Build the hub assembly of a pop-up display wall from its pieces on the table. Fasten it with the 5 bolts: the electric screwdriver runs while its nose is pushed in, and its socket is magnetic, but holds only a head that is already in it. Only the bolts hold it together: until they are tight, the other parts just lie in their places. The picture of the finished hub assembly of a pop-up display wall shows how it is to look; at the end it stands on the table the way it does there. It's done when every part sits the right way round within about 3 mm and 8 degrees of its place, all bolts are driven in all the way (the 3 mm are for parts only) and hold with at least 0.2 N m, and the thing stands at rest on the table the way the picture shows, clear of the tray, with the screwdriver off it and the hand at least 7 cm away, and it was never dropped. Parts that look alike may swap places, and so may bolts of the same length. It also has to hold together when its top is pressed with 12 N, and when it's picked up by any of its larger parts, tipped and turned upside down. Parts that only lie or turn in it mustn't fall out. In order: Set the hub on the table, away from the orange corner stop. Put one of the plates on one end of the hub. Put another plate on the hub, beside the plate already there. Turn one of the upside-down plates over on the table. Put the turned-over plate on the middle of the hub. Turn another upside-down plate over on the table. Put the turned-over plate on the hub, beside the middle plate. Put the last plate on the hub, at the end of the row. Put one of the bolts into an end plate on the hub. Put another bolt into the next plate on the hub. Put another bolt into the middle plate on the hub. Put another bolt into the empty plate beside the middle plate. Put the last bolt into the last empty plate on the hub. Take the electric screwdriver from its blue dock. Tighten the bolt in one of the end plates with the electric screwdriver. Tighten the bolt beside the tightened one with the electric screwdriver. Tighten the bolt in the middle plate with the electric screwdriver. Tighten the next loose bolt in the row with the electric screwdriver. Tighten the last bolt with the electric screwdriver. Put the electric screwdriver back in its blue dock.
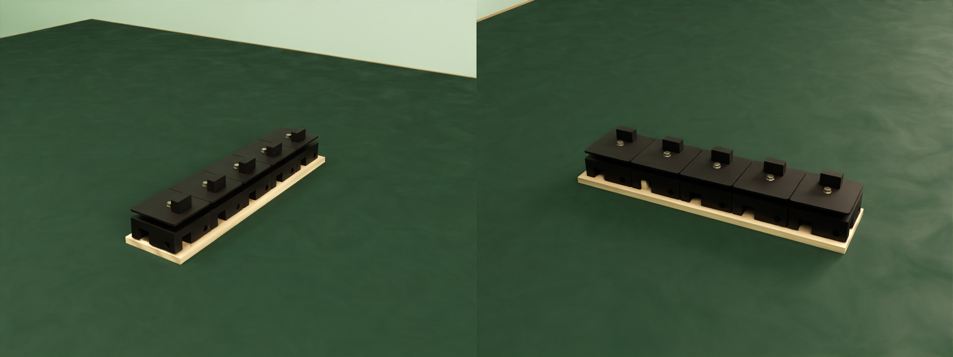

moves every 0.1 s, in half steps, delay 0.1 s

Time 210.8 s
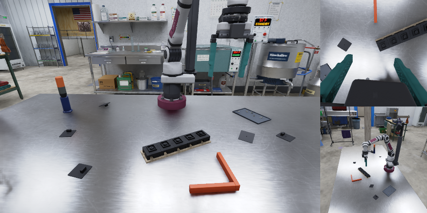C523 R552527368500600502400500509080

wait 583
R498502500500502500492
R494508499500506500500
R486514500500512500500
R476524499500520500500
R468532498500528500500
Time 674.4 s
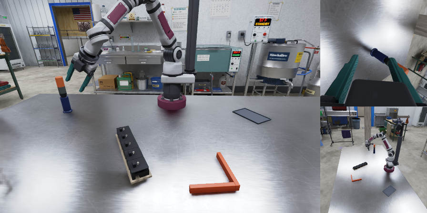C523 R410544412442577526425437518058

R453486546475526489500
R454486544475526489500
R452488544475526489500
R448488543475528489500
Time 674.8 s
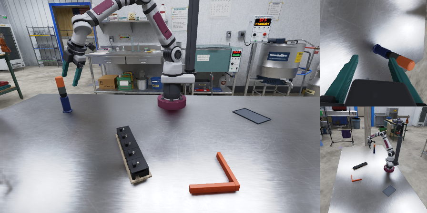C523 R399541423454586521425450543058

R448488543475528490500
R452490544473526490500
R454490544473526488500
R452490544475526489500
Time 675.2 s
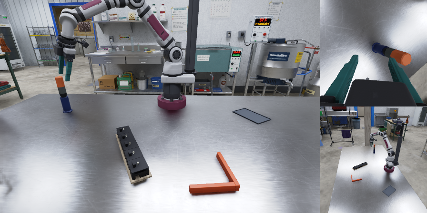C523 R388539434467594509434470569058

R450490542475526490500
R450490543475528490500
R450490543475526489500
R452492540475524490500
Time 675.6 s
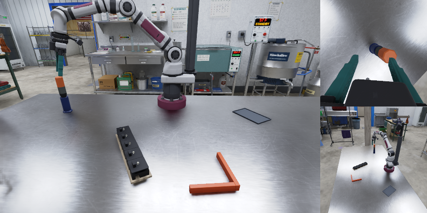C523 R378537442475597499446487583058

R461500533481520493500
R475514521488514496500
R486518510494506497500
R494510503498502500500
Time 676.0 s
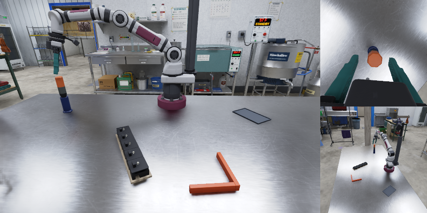C523 R372538448480597489457501590058

hold
R500500500
hold
hold
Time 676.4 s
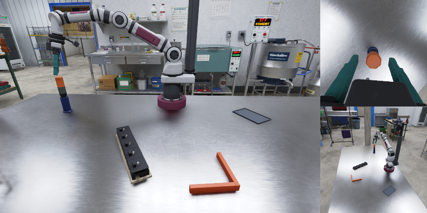C523 R371539449479597489457501590058

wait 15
R500508500
R500524500
R500542500500502500500
R500560502
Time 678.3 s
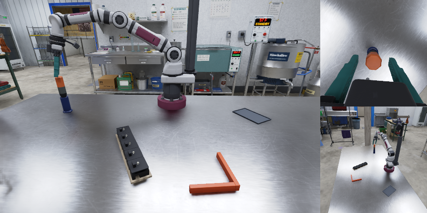C523 R371544449479597489458501591058

R500568502
R498566500
R498556500
R498542500
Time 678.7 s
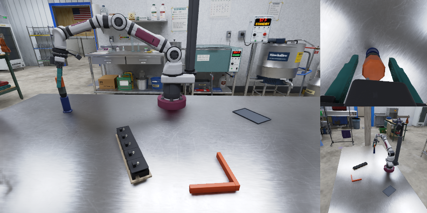C523 R371558449479597489458501591058

R500526500
R500510500
hold
R500500500
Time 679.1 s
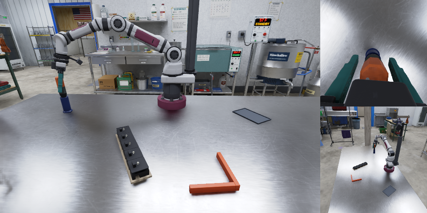C523 R371561449479597489458501591058

R500500500500500500460
R500500500500500500460
R500500500500500500460
R500500500500500500460
hold
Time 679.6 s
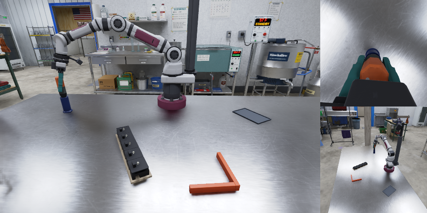C523 R371561449479597489458501591034

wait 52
R500488500
R500470500
R498448500
R500432500
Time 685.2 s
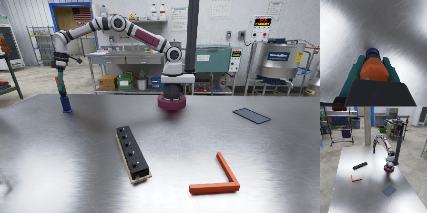C523 R371559449479597489458501591034

R498424500
R498424498
R510432485500502500500
R528438470500506500500
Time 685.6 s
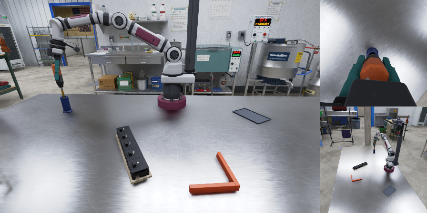C523 R371544449479597489458501591034

R551452451500508500500
R572468433500512500500
R583484425500514500500
R585492425498512498500
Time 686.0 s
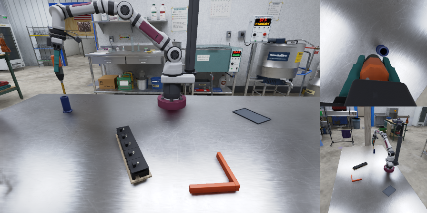C523 R383533437477597492465500594034

R585496425499512496500
R587494425500514498500
R586498421500514498500
R584496419498514498500
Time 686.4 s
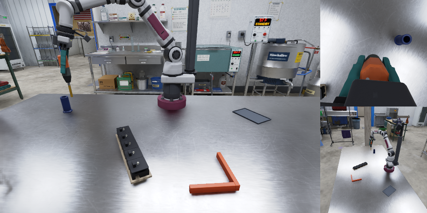C523 R398532423476597494473500596033

R582496418498514498500
R584500421498512498500
R583500423498512498500
R584500421498514498500
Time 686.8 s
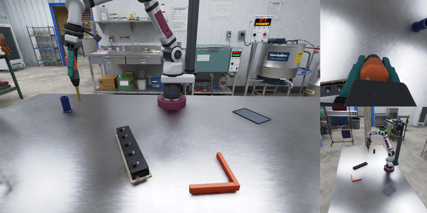C523 R416532406476597496483500599034

R584504421500514498500
R584506419500514498500
R586506419498514500500
R588508419498514500500
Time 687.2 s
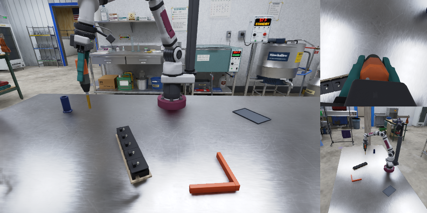C523 R433533389475597499494499600034

R586510419498512498500
R582510417498512498500
R580512418498514498500
R582514418498514500500
